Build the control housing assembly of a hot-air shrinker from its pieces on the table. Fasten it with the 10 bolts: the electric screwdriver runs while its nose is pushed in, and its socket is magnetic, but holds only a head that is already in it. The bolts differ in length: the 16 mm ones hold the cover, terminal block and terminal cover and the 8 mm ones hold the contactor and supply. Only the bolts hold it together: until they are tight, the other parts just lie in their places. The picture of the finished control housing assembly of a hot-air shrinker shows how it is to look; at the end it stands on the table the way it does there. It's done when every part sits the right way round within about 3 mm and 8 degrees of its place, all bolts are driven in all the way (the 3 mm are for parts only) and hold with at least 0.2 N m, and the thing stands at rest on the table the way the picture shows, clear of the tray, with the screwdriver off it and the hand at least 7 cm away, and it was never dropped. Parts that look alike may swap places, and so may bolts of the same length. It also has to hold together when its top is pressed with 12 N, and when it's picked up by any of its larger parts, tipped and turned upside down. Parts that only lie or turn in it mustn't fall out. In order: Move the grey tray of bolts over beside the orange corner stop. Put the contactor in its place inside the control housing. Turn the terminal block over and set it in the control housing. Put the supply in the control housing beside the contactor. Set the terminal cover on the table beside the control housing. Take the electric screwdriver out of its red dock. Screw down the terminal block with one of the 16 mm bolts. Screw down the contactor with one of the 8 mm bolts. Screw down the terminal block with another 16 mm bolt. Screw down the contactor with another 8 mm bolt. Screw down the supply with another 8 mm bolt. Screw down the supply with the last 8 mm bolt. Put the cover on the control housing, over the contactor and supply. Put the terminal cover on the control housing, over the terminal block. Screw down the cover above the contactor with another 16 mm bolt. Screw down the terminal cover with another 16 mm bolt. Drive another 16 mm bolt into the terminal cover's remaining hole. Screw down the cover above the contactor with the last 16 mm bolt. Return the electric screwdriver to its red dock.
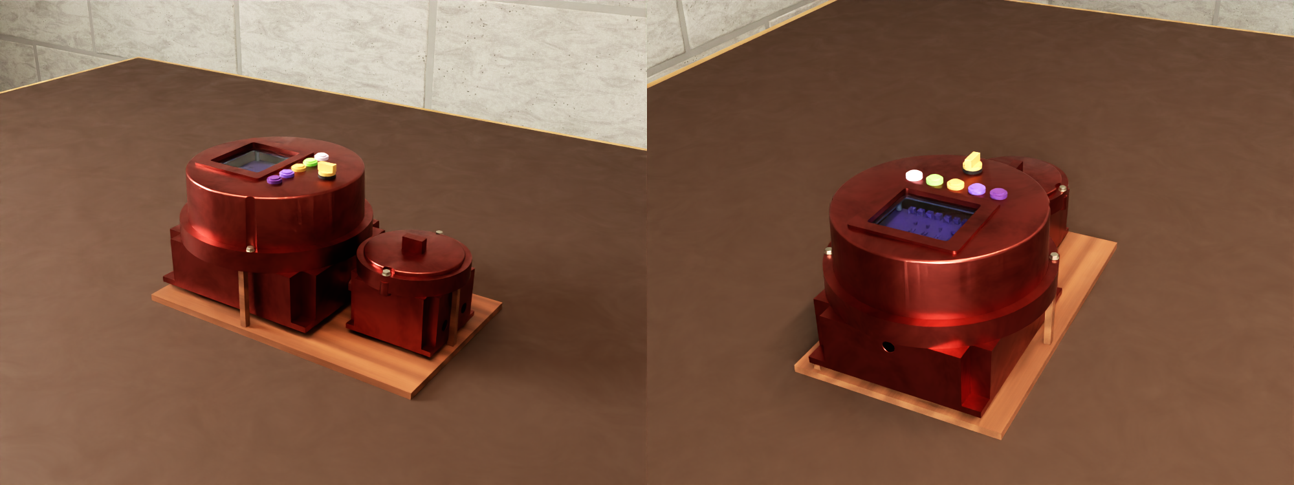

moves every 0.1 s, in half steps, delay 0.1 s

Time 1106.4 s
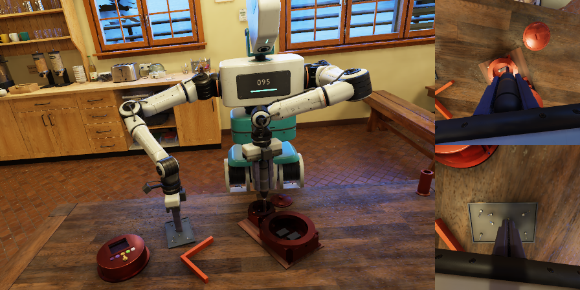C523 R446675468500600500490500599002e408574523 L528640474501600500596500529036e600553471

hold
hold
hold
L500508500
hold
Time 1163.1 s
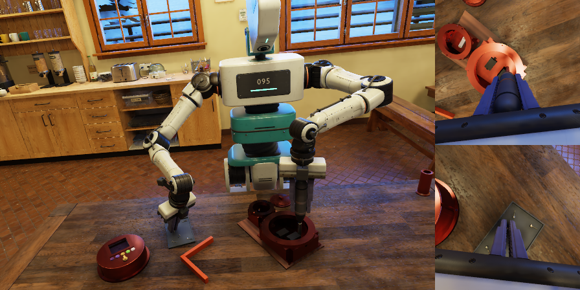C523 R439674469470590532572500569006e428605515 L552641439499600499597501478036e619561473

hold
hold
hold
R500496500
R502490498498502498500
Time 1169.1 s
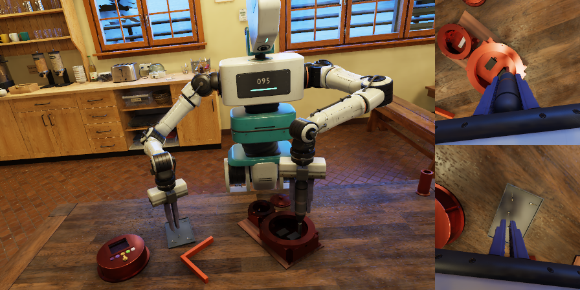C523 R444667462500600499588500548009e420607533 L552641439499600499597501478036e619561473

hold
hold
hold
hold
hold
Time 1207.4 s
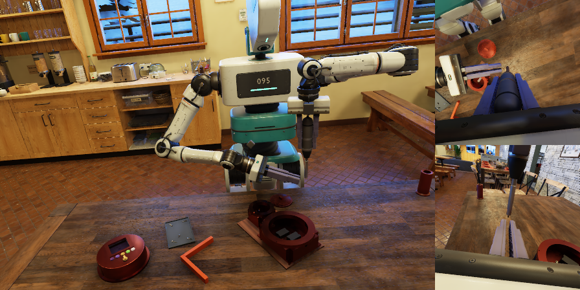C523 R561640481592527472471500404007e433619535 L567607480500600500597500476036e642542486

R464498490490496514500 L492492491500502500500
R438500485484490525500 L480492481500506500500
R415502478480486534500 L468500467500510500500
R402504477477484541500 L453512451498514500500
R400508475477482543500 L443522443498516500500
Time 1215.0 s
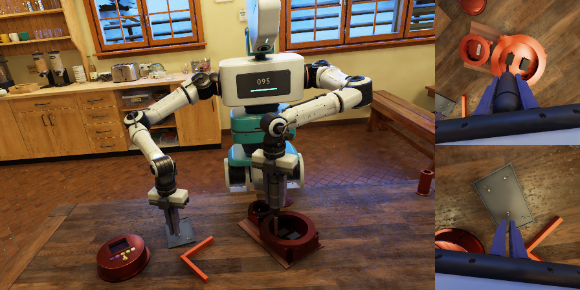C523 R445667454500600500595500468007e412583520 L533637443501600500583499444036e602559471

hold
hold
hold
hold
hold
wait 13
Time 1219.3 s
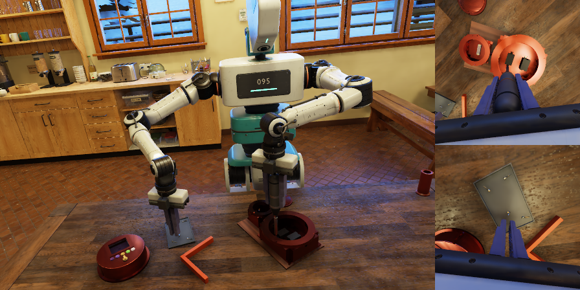C523 R445667454500600500595500468007e412583520 L533637443501600500583499444036e602559471

R501514506500502500500 L503506504
R501522508 L505506503
R503526508500502500500 L503506504
R501522506 L502504502
R500516502 L502504500
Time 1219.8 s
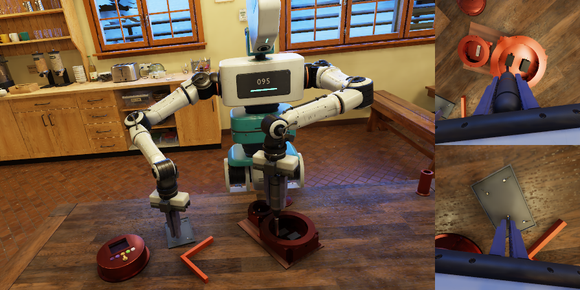C523 R446672456500600500594500466007e413585521 L533639444501600500583499444036e603560471

R500512500 L500504500
R500510500 L500506500
R500506500 L500504500
R500504502500500500493 L500504500
L500508500
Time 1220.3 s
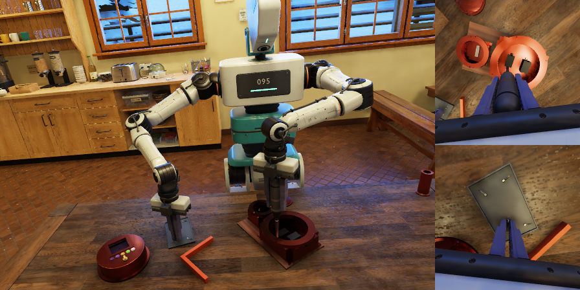C523 R446675456499600500594500466007e413586520 L534640444501600500583499444036e603561471

L500510500
L500510500
hold
hold
hold
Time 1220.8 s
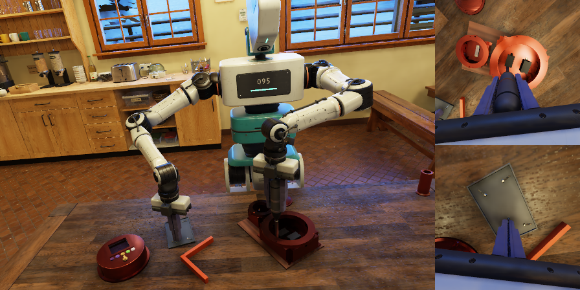C523 R446675456500600500594500466002e413586520 L534641444501600499583499444036e602562471

hold
hold
hold
hold
hold
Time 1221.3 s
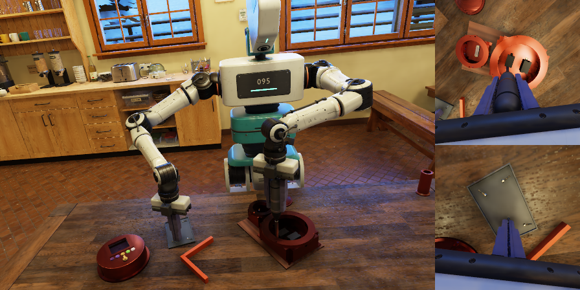C523 R446675456500600500594500466002e413586520 L534641444501600499583499444036e602562471

hold
hold
L500506500
hold
hold
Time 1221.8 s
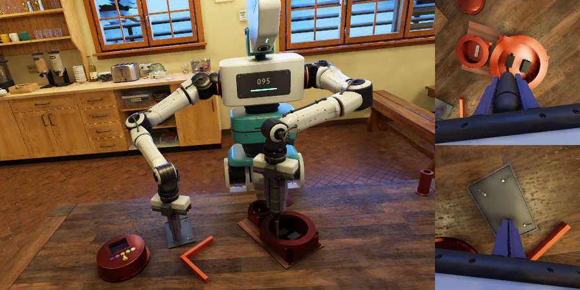C523 R446675456500600500594500466002e413586520 L534641444501600500583499444036e602562471

hold
hold
hold
hold
hold
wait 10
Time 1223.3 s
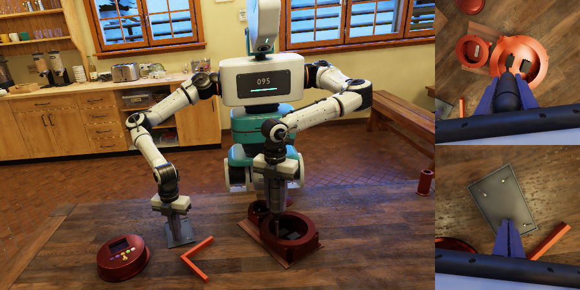C523 R446675456500600500594500466002e413586520 L534641444501600499583499444036e602562471

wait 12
R498500500 L500508500
R500496500
R502486500 L500510500
R502472500500502498500
R513460502499506494500
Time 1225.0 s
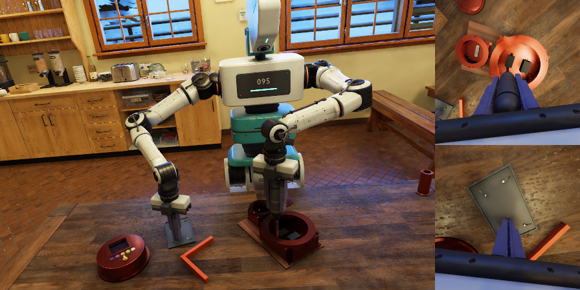C523 R446673457500600500594500466002e412585521 L534642444501600500583499444036e602562471

R533452504498512490500
R559450510499520484500
R580454514498528476500
R595460518497532470500e490488514
R601462519498534468500
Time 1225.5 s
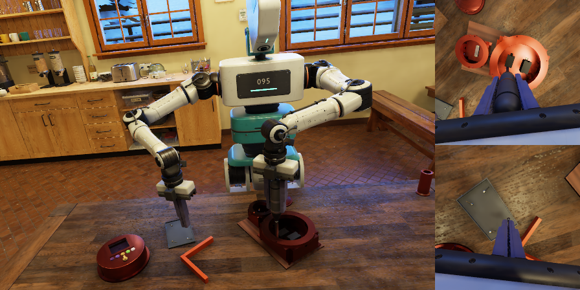C523 R461660459514599496585486450002e410581524 L534642444501600500583499444036e602562471

R600464517500534467500
R600468517502534467500
R600470517504532465500 L500508502
R600470517506532464500
R602472516508532464500
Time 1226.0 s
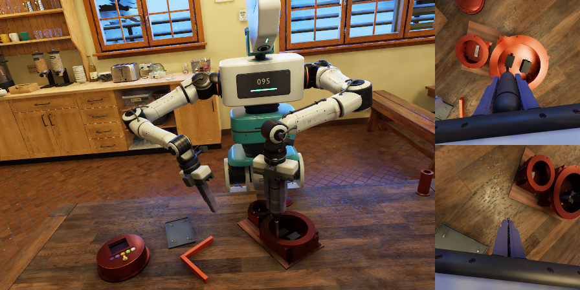C523 R491650465544589487553463424002e409583526 L533642444501600499583499444036e602562471

R605472518509532462500 L500508500
R603474518511530461500
R601478521514528463500
R601482521515528461500
R603482520515528461500
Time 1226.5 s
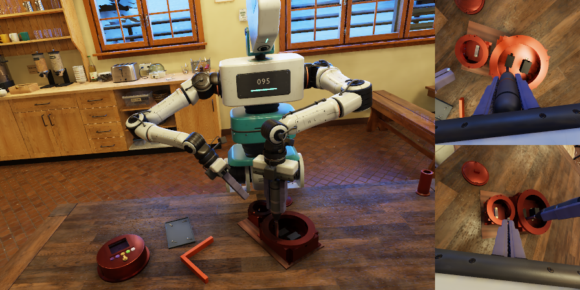C523 R517644470566573482519460410002e413591526 L533642444501600500583499444036e602562471

R603484520517524460500 L500508502
R605486520519522460500e539560501
R605490520523522459500
R603492522523520459500 L500510500
R597494521521518460500
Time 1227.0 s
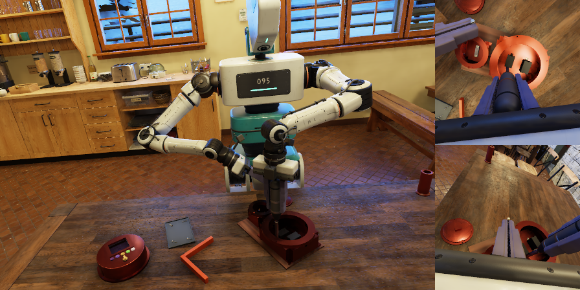C523 R546640475584548476485478404002e425610528 L534642444501600499583499444036e602562471

R591496518520514464500
R573498513517510471500
R548500510513508479500
R525502506506504489500
R510502500
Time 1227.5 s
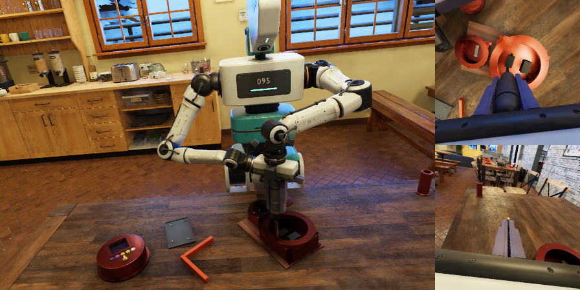C523 R566639480592527472471500404002e438622534 L534642444501600500583499444036e602562471

hold
hold
hold
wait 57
L500504500
L500498500
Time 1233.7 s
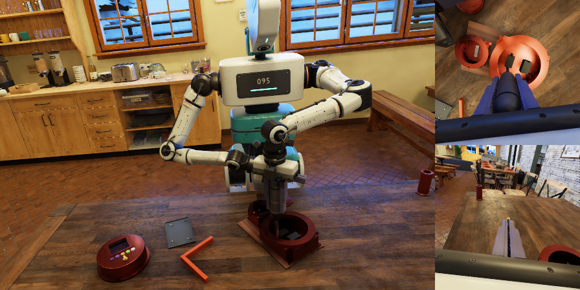C523 R567639480592527472472499404002e438623534 L533642444501600500583499444036e602562471

L500490500
L500480502
L500460502e504474499
L500442500
L500432498
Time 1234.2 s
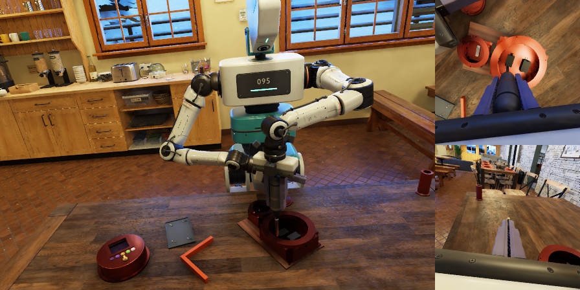C523 R567639479592527473472500404002e438622534 L534636444501600499583499444036e603557471

L500434500
L500448500
L500468500
hold
L500496500
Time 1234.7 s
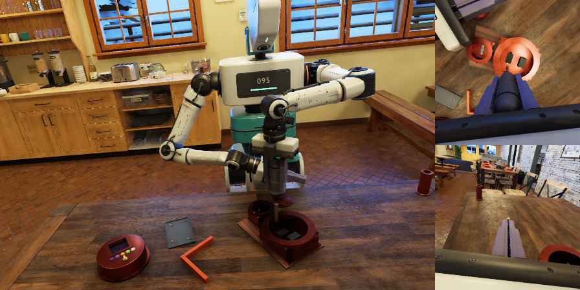C523 R567639479592527473472500404002e438622534 L533623444501600500583499444036e603552471

hold
hold
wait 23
L505492505
L513486514
L527474528e536480506
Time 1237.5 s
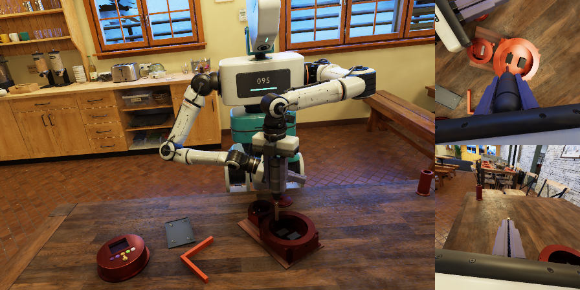C523 R567639479592527473472500404002e438622534 L535622445501600499583499444036e605552471

L540462544
L550452554
L557446561
L560446565
L560446565e566468527
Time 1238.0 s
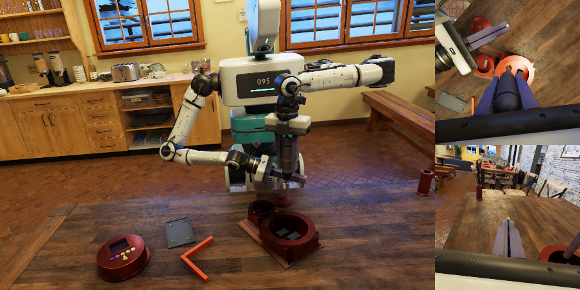C523 R567639480592527473472500404002e438623534 L549610460500600499583499444036e622545476

L560444565502500500500
L560444565
L555456557
L543474545
L528494530
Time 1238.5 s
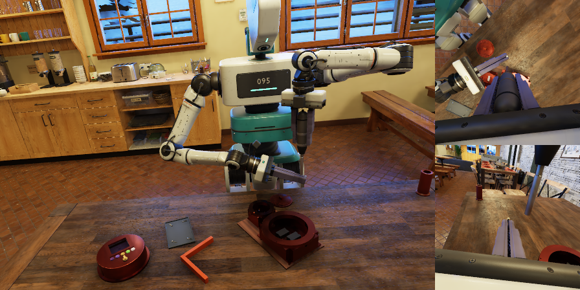C523 R567639480592527473472500404002e438622534 L563598475500600499583499444036e638539484

L513510516
L505514505
L500510502
L500502500
hold
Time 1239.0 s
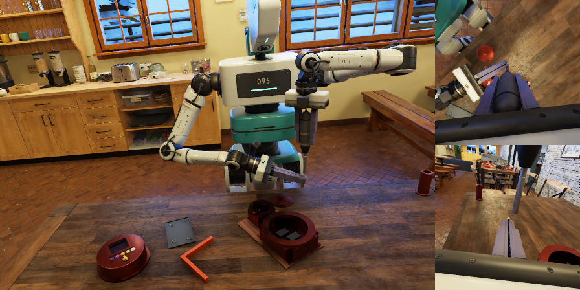C523 R567639479592527473472500404002e438622534 L565601477500600500583499444036e640541485

hold
L500498500
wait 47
L503502504
L505506507500498500500
L508510509
L508510509
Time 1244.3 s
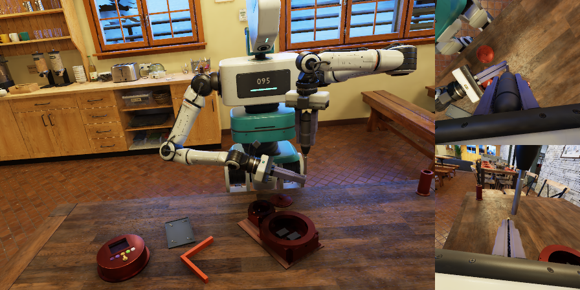C523 R567639480592527473472500404002e438622534 L566602478500600499583499444036e641542486

L505508507500498500500
L501506506
L501506504500498500500
L500504500500496500500
L500502500
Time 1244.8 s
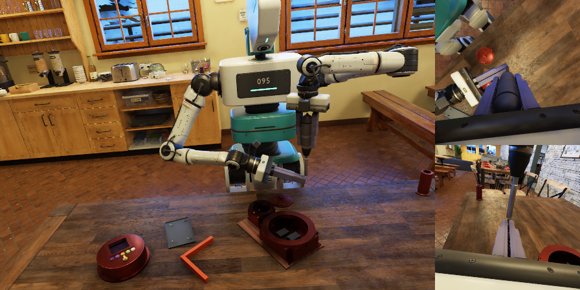C523 R567639479592527473472500404002e438622534 L567605480500600499584499446036e642543486

hold
L500500500500490500500e500492502
L500500500500482500500
L500498500500496500500
L500498500500518500500
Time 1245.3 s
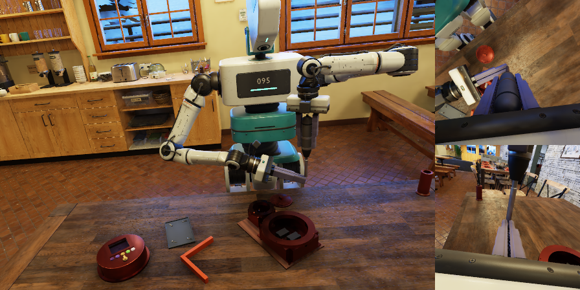C523 R567639480592527473472500404002e438622534 L567606480500600499588500453036e642542486

L500498500500528500500
L500498500500526500500
L500498500500504500500
L500498500500482500500
L500498500500476500500
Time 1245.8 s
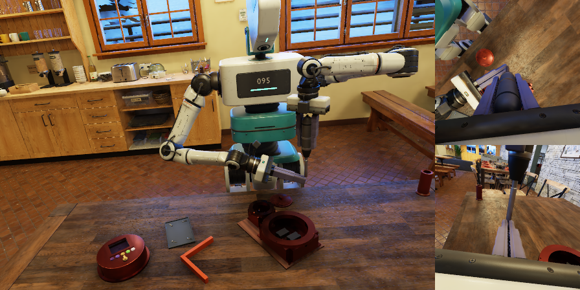C523 R567639480592527473472500404002e438622534 L567606480500600499581500442036e642543486

L500498500500480500500
L500500500500494500500
L500500500500510500500
hold
L500498500500504500500
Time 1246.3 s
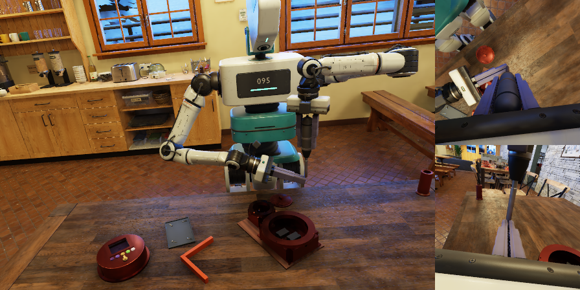C523 R567639479592527473472500404002e438622534 L567606479500600500585500447036e642543486

hold
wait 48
R500498500500500500514
R500498500500500500507
hold
hold
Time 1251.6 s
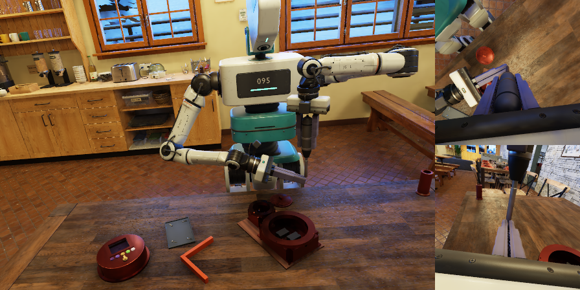C523 R567639479592527473472500404012e438622534 L567606479500600500585500447036e642543486

R496502503
R492502503
R487502504
R481502505
R479502506
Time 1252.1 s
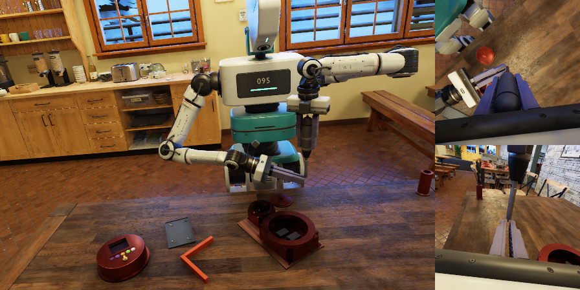C523 R565639480592527472471500404007e435621534 L567606479500600500585500447036e642543486

R483500507
R489500504
hold
hold
hold
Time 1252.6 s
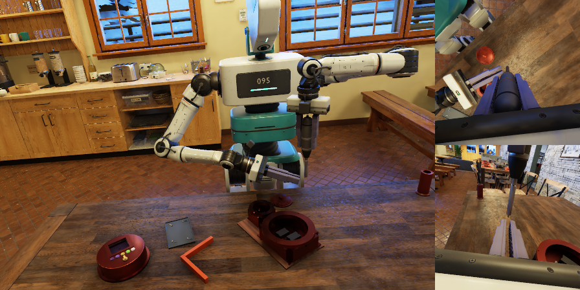C523 R561639481592527473472500404007e433619535 L567606479500600500585500447036e642543486

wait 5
R500500502
hold
hold
hold
R500500500
hold
hold
hold
hold
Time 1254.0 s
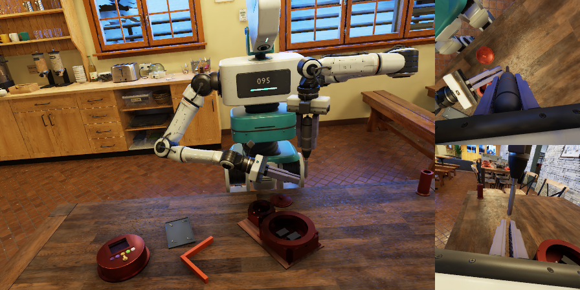C523 R561639481592527473472500404007e433619535 L567606479500600500585500447036e642543486

hold
hold
hold
hold
hold
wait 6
